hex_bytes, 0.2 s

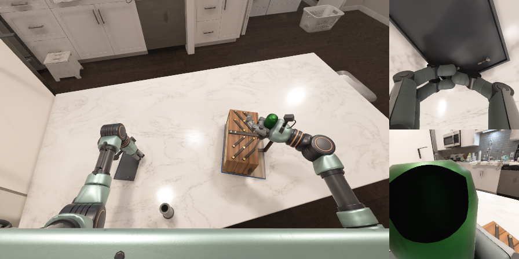R 194 487 382, -82 4 57, 57 1 82, 0, tips 0 6 136, 12 -31 59, -12 -31 61. L -288 783 373, 10 99 7, -77 3 64, 0, tips 0 6 128, 12 -5 129, -12 -5 129. Base. Head 0 56. Camera 786, 0 83 56, 100 0 0

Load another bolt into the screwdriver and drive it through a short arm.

800800800800800800FFF8008008008008008008008008008017FA804800800800FFF800800800800800800800800800800800800800800
